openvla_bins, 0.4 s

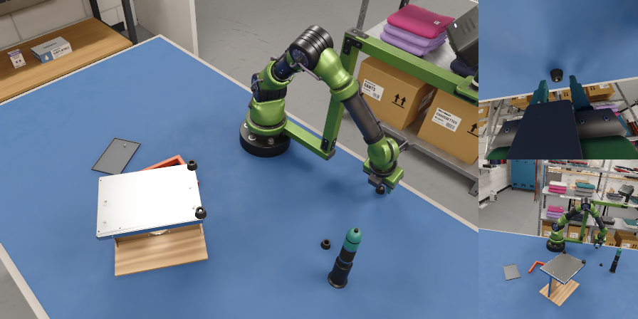R 417 70 1153, 31 41 86, -70 -52 50, 42. Camera 913, 1 -69 -72

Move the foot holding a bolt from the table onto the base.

128 135 134 128 128 128 114
